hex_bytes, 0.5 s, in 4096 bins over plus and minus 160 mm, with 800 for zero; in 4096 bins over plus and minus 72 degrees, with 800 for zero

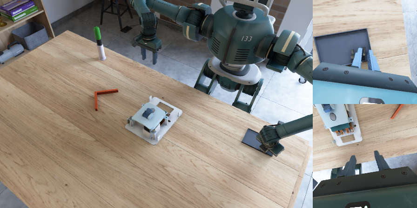R -33 761 968, 1 100 0, -82 1 57, 53. L 529 1003 617, 39 88 26, 56 0 -83, 17. Base. Camera 1027, 0 75 66, 100 0 0

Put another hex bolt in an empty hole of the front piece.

80080080080080080085C7DC7F882F84B800771C05800800800
